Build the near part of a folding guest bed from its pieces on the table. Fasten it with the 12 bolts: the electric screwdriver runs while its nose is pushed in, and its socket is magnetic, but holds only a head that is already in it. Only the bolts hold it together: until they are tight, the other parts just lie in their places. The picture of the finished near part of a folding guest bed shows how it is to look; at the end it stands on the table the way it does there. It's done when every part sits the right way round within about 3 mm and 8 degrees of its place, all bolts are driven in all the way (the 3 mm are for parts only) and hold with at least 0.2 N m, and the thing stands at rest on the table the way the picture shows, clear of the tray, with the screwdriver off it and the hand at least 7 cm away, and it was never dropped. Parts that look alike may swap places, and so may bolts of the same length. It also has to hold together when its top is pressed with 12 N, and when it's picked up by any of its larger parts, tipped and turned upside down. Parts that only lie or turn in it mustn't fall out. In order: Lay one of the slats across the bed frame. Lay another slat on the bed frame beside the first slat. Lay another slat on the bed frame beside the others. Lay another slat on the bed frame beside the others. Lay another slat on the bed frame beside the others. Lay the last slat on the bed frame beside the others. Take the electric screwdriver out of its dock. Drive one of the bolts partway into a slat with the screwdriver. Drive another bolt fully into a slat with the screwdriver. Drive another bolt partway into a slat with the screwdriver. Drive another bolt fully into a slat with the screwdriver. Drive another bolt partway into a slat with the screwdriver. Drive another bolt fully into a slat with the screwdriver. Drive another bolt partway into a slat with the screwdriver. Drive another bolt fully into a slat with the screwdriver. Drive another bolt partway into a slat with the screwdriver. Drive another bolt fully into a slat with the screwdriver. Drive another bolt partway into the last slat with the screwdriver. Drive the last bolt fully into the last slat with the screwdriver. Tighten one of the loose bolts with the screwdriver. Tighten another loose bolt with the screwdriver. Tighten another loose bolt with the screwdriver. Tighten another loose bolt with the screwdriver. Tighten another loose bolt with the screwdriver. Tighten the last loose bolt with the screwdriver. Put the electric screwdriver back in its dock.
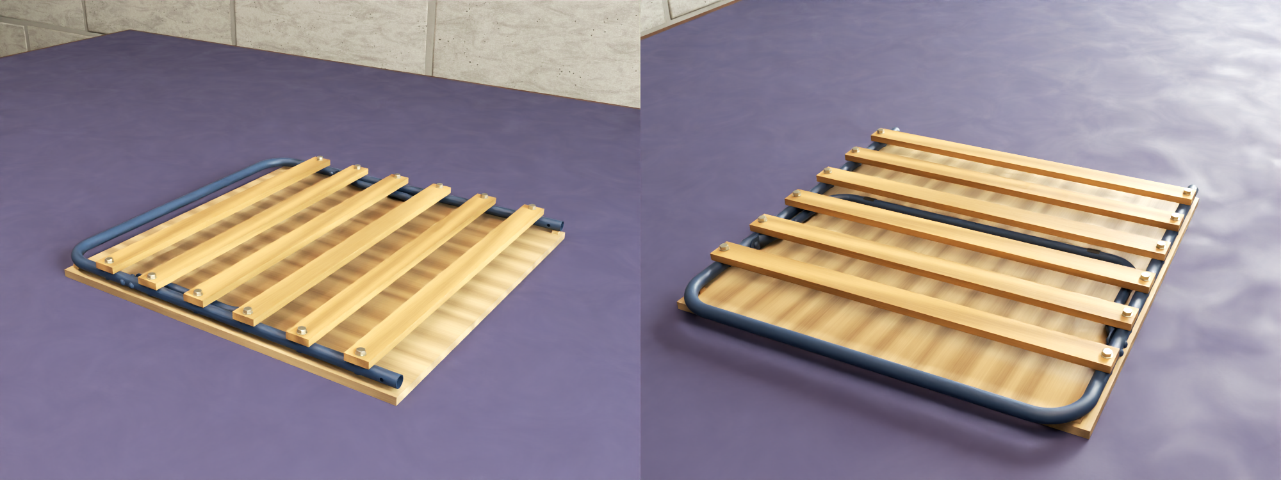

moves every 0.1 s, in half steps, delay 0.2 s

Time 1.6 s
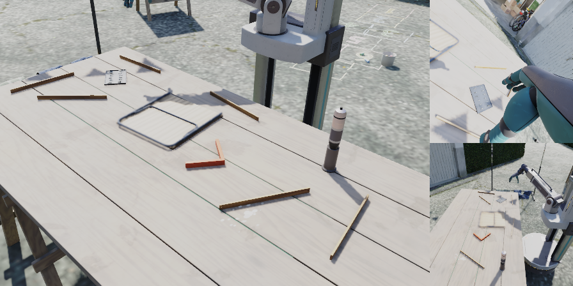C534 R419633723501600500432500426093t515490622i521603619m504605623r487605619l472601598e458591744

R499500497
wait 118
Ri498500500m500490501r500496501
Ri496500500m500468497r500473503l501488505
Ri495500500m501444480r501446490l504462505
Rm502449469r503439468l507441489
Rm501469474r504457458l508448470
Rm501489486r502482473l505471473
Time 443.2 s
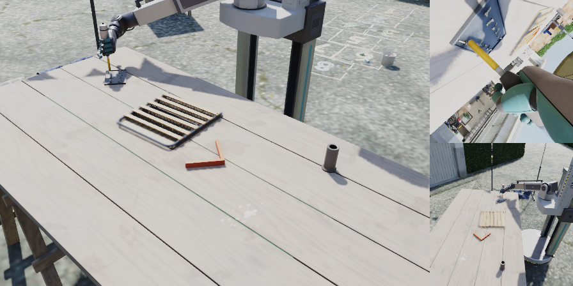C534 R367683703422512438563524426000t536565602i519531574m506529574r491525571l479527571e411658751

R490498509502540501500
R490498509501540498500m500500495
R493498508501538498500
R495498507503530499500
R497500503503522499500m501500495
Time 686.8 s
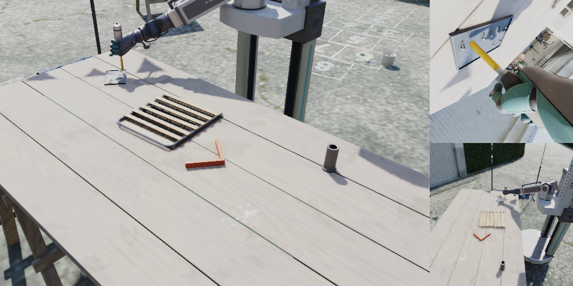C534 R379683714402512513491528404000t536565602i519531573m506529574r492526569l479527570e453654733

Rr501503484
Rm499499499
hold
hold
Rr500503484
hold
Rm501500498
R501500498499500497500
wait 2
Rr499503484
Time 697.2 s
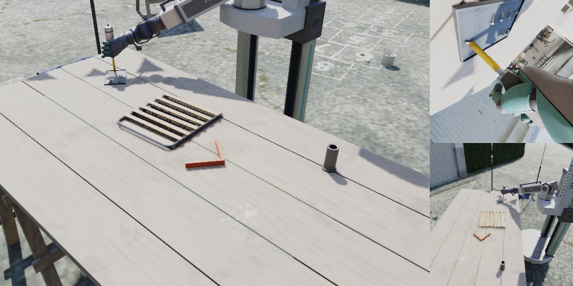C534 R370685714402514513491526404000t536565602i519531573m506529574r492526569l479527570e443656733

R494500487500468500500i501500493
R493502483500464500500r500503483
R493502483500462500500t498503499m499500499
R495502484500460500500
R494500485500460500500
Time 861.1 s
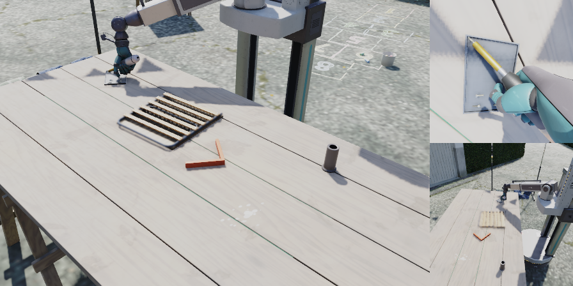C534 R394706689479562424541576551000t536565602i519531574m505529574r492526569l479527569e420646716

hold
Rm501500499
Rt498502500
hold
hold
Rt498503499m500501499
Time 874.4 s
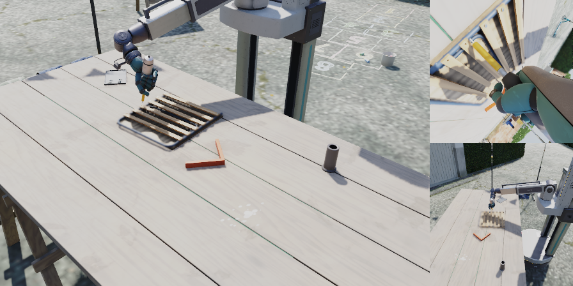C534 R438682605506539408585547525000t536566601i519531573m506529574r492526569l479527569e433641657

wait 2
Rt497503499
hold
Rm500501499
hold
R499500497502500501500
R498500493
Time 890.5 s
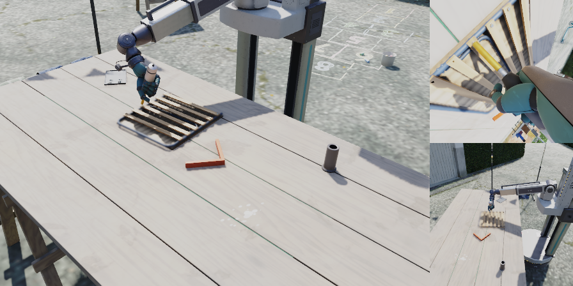C534 R439688602502548412580552530000t536565601i519531574m506528574r492526569l479527569e437641652

hold
Rt498503498i501501489
hold
hold
Rr500503484
hold
Rm500500499
Ri500500489
hold
hold
hold
Rm500501498
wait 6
Ri501501488m500500499
hold
hold
Rt498502499
Rm500499499
hold
hold
hold
R499496502
R497484501
R495470502501502498500
R484458516498510499500t498503499
R468454531494522500500l503501479
R454458541491530501500
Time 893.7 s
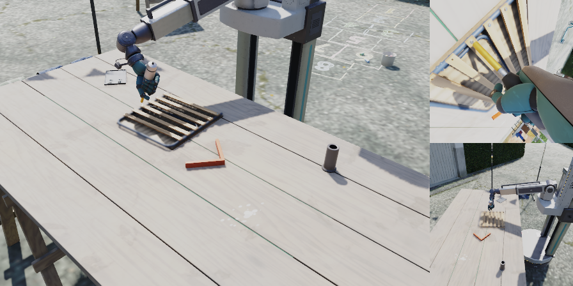C534 R439685602502548412580552530000t536565601i519532573m506528574r492526569l479527569e437638652

R446468545489534501500i502500489m499500498
R444476551489536501500
R446480553489536501500
R447482556490536503500
R447484556490538503500m501501499
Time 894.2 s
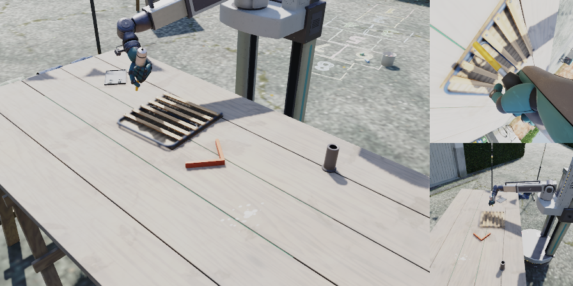C534 R427676612478540411584554504000t536565602i519531574m505529574r492526569l479527569e436633668

R446486558489538501500
R446490558489536501500i501500489
R447492560491536501500
R449494561491536501500r500503483
R453496564491536501500m500500499
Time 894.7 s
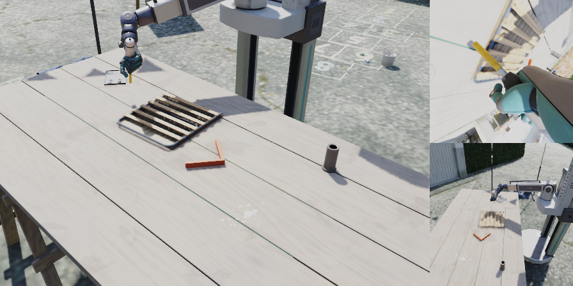C534 R412672627450531419580553471000t536565602i519531574m506529574r492526569l479527569e438633685

R453500564489536502500
R454502565489538502500t499504498
R454504565491538501500
R458506566492536499500i500500489
R458508566491536501500m500499499
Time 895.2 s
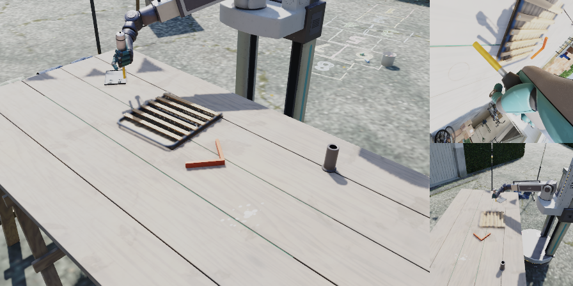C534 R398671644426522437565550442000t536565602i519531574m506529574r492526569l479527569e440636699

R458512566491536501500
R460516567491538501500
R462518567489538501500
R464522568489536501500t498503498
R466526569491536501500
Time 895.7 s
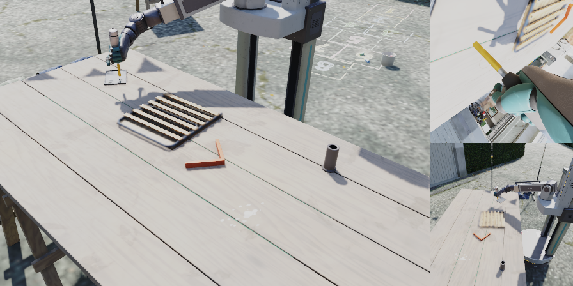C534 R386673663409517462542544420000t537565602i519531573m506529574r492526569l479527569e443641709

R466528567492536499500
R471528560492532499500m500500498
R477528549494526500500
R486524535496520499500
R490518522496514499500t497503498l503502479
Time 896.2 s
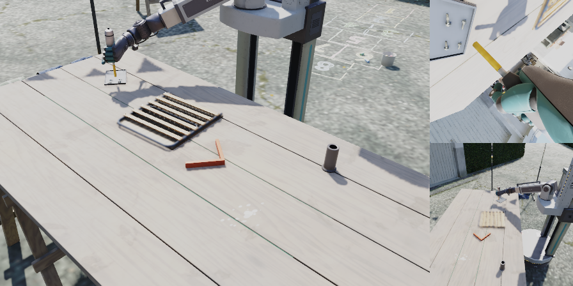C534 R377680682401514490514535408000t537566601i519531573m506528574r492526569l479527569e444650716

R494510513498510499500
R495506509r499503484
R499504504501502498500t498503499
R500500500499502497500
Ri501500489m500501499
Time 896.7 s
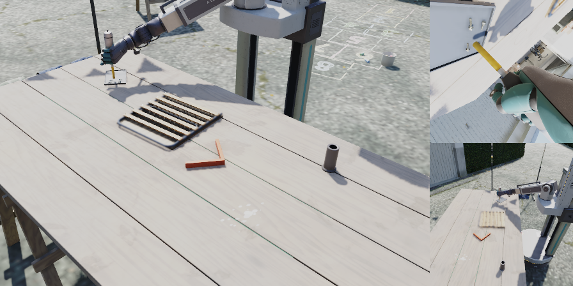C534 R374684689401513502503533406000t536566601i519531573m506529574r492526569l479527569e444654717

Rt498503499
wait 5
Rm500500499r500503483
hold
Rl504502478
Rt498503498
Ri502501489m500499499
hold
hold
Rl503501478
R498500499
R487500500499498497500
R478500501
R477502500i501500489
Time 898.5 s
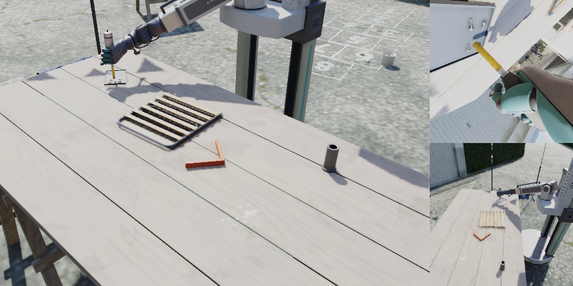C534 R374684689401513502502532405000t536565602i519531573m506528574r492526569l479527569e444654717

R481502500
R487504500m499500499
R494508500
R498508499m500501499
R501506498r500503484l503502479
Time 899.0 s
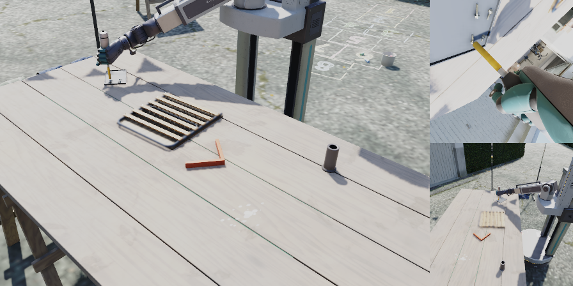C534 R369685689401513501503532405000t536565602i519531573m505528574r492526569l479527569e439655718

R501504498
hold
hold
Ri500501489
hold
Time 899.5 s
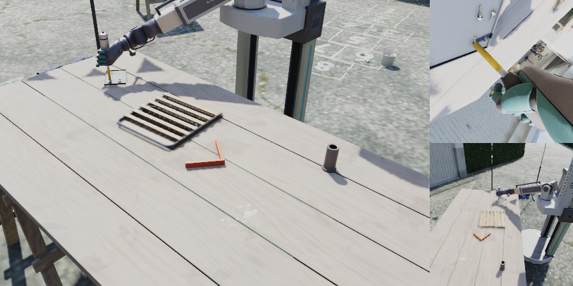C534 R369686689401514501503532405000t536565602i519531573m505529574r492526569l479527569e439656718

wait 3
Rm500500499
hold
R501502498500496500500
R499500496500484500500i501500490m501499498
R498500495500472500500
R496502494500464500500
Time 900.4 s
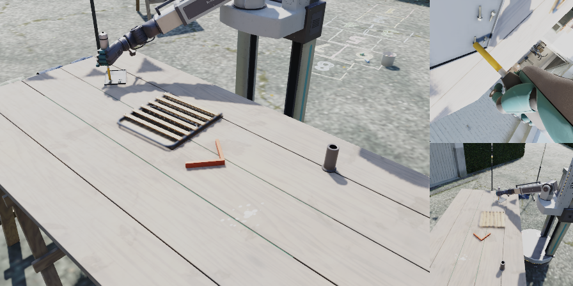C534 R369686689401514500504531405000t536565602i519532573m505529574r492526569l479527569e439656718

R498502495500460500500m500500499
R498502495500460500500
R499502497500460500500
R499502497500458500500i502500490
R499502497500458500500
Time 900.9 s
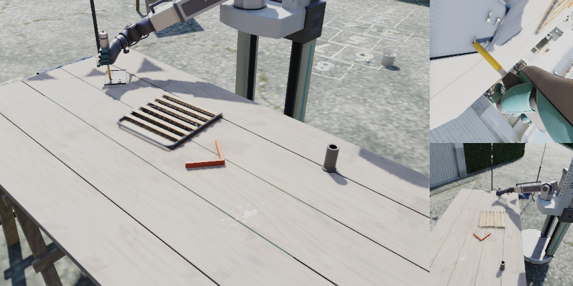C534 R369686687405514471532531411000t536565602i519531573m506529574r492526569l479527569e430656727

R501502498500458500500l502501479
R503502499500458500500
R502502501500458500500
R502502501500458500500
R504502499500460500500i501500490l503502479
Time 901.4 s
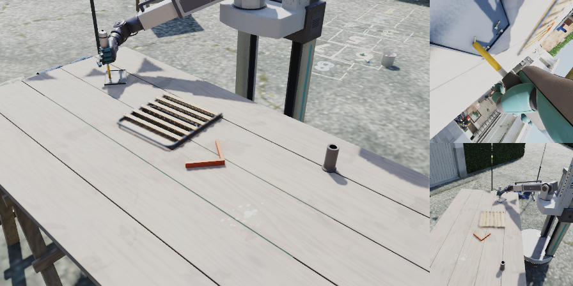C534 R371686685422514439562531428000t536565602i519531573m506529574r492526569l479527569e416657735

R506502502500460500500
R506502502500462500500m499500499
R505502504499464502500
R506502502499466502500l504501479
R505502504500468500500
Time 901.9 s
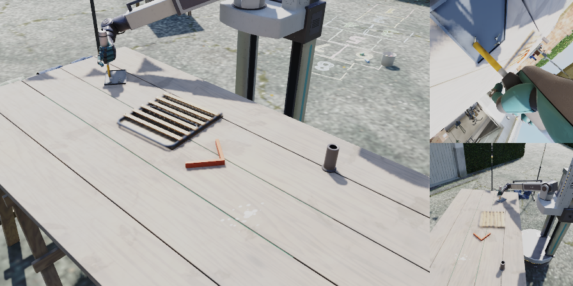C534 R373686685447514416583531453000t536565602i519531573m506529574r492526569l479527569e401658739

R504502501500474500500t499503499
R504502501500480500500
R502502501500488500500i500500490m501501499l505501480
hold
Rt498503498
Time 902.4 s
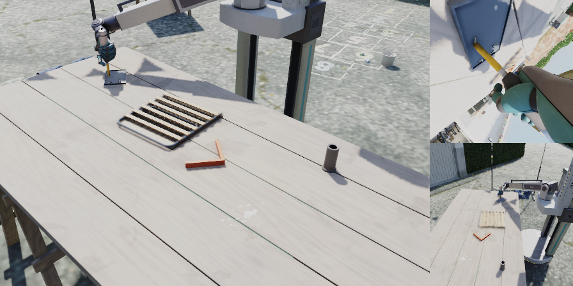C534 R376686686469514406592531474000t537565602i519531573m505529574r492526569l479527569e391659739

Rl504500480
hold
Rm500500499
hold
Ri501500490
Rl503500480
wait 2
Rl504501481
hold
Rm500499499
Rt497503499
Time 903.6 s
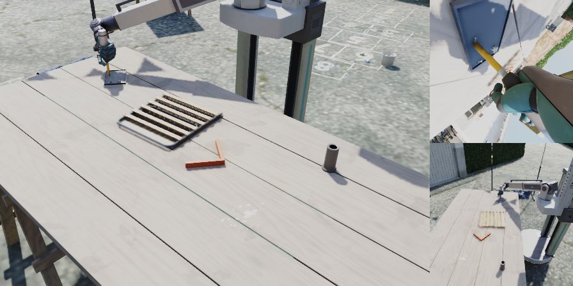C534 R376686686471514405592531476000t537565602i519531573m506529574r492526569l479527569e390659739

hold
R499500497
R498494499499504502500
R497488503499512502500
R497488508500522500500
R496492511500532500500m499500499r499503484
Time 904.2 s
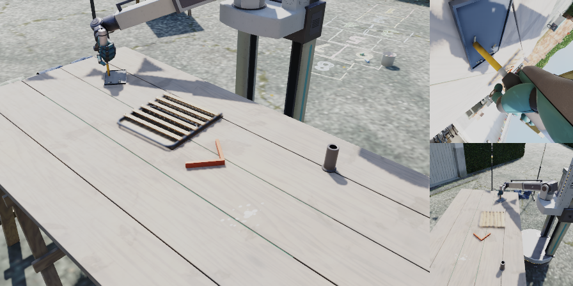C534 R376686686469514406591531474000t536565602i519531573m506528574r492526569l479527569e390659739

R496496511500536500500
R496498511500538500500
R494498511502538501500m500501499
R494498511503538499500
R496498511503538499500t498503498r500503484l503500481
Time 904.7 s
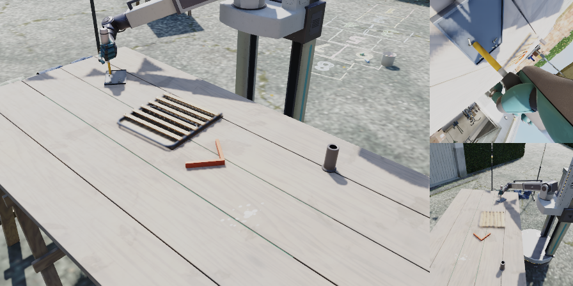C534 R373685690443513419580531449000t536565602i519531573m505528574r491526569l479527569e402657742

R496498511502538501500
R496498511502538501500m501500499
R494498511503538499500
R494498511501538498500
R495498509500538500500
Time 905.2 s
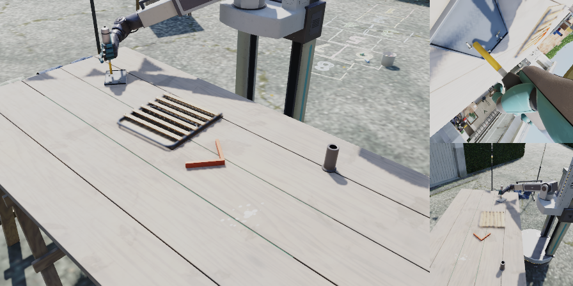C534 R371685694420513442559531425000t536565602i519531573m506529574r492526569l479527569e417656741

R493498508502538501500l503500482
R493498508503538499500
R493498508501538498500
R494498506501538498500l504500482
R494498506503536499500
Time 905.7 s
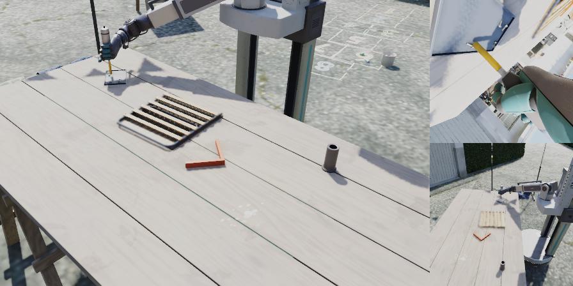C534 R368684697405514472531531410000t536565602i519531573m506529574r492526569l479527569e429656736

R493498508503534499500
R494498506500530500500
R497500503501524498500
R498504499501514498500m499499499
R498506499
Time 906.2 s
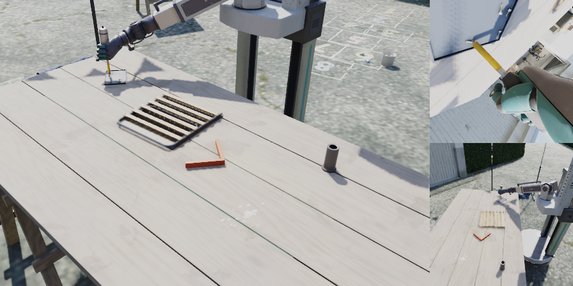C534 R366684701401513501503531405000t536565602i519531573m506529574r492526569l479527569e436655728

R500508500t498502499
R501508498
R501504498501502498500
R499504497501500498500
R499502496500490500500m501500499
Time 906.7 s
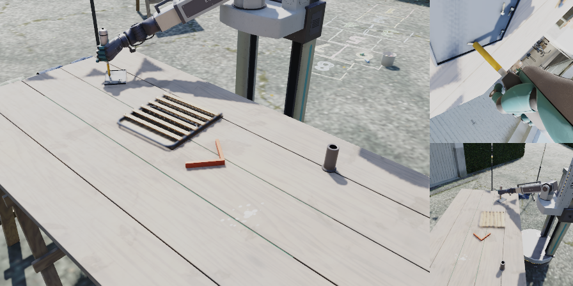C534 R366686701401514505500531405000t536565602i519531573m505528574r492526569l479527569e437656726

R498502495500478500500l504501483
R496500494500468500500l503502480
R496502494500464500500t499503498
R496502494500464500500
R497502497500462500500
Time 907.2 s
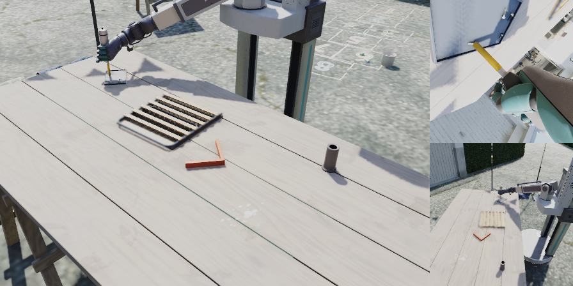C534 R366686699402514489515531406000t536565602i519531573m506528574r492526569l479527569e434656730

R499502497500462500500m500501499
R499502497500462500500
R499502497500462500500
R501502498500462500500
R503502499500462500500
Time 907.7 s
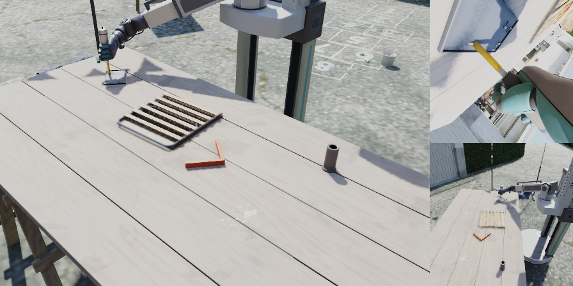C534 R366686698410514458544531416000t536565601i519531573m506529574r492526569l479527569e423657739

R502502501500460500500l502502481
R502502501499460502500
R502502501499462502500
R503502503500464500500t498502499
R503502503500464500500m499500499l503501481
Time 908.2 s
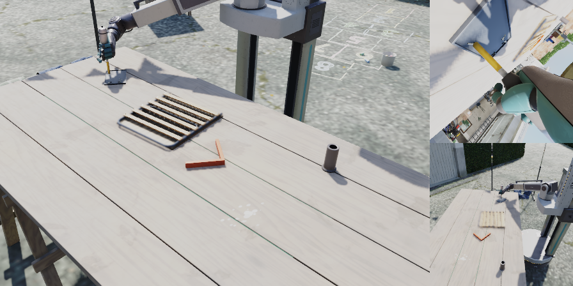C534 R368686697429514431569531435000t536565601i519531573m506529574r492526569l479527569e410658746

R506502502500464500500
R506502502500466500500i501500491m500499499
R506502502500470500500
R503502503500472500500l504501480
R504502501500474500500
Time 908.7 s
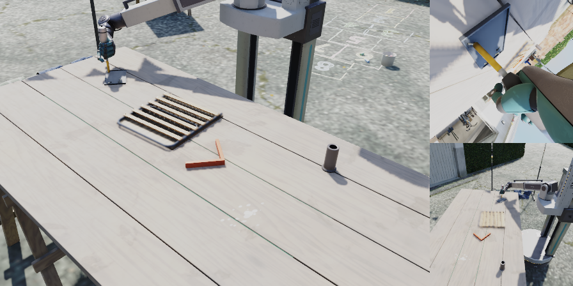C534 R371686697453514413586530458000t536565601i519531573m505529574r492526569l479527569e396659749

R503502503499478502500
R503502503m500500499
R503502503500494500500r501503484
R499502497l503501480
R494502492
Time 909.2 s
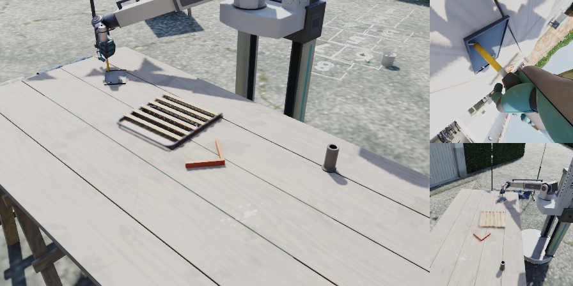C534 R373686698467513406591531473000t536565601i519531573m505528574r492526569l479527569e388659750

R496502494t498503499
R499500497499500502500r500503484
R500500500
Rl504501480
Rm500501499l503501479
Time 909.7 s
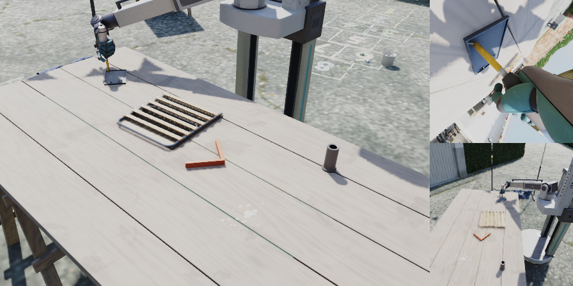C534 R373686698468514406592530474000t536565602i519531573m505529574r492526569l479527569e387659749

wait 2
Rl504501479
Rl503501479
Rm500500499r499503484
hold
Rl504501479
Rl503501479
hold
Rm500499499r500503484l504501479
hold
Rl503501479
hold
R499500497t497503499
R501490496501500503500l504501479
R506482494506498508500l503501478
R514480490512496515500
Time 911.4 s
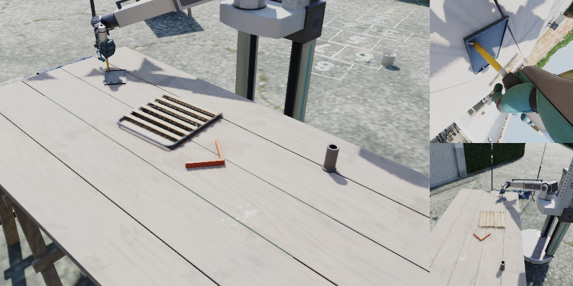C534 R373686698468514406591531474000t536565602i519531573m505528574r492526569l479527569e388659749

R522486486518494521500m501500499l504501478
R527492484523494525500l503501478
R529496484527494526500t498503498r500503484
R529500484528494524500l504501478
R528504486528494524500l503501478
